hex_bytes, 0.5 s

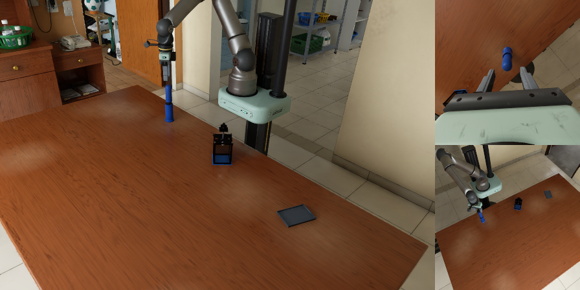R -218 611 1588, 0 100 -1, 1 1 100, 56. Base. Camera 848, 2 53 85, 100 -4 0

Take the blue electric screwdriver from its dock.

7D37D78037E880D7927E2800800800
